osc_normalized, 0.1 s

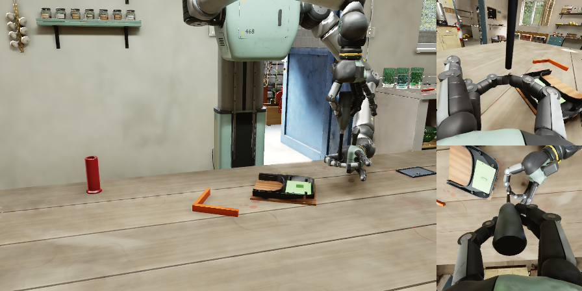R 564 84 1027, -1 1 -100, 0 100 1, 27, tips 0 -23 144, 23 18 146, 0 22 146, -23 78 145. L 551 83 860, 58 -82 0, -82 -58 0, 0, tips 0 8 128, 23 -87 141, 0 -5 130, -23 -78 145. Base. Camera 1482 -562 1211, -93 27 -26, 28 96 0

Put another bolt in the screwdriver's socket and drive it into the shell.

[-0.006, 0.001, -0.008, 0.000, 0.000, 0.000, 0.82, 0.000, 0.000, 0.000, 0.000, 0.000, 0.000, 0.000, 0.000, 0.000, 0.000, 0.000, 0.000, 0.000, 0.000, 0.000, 0.000, 0.000, 0.000, 1.00, 0.000, 0.000, 0.000, 0.000, 0.000, 0.000, 0.000, 0.000, 0.000, 0.000, 0.000, 0.000, 0.000, 0.000, 0.000]
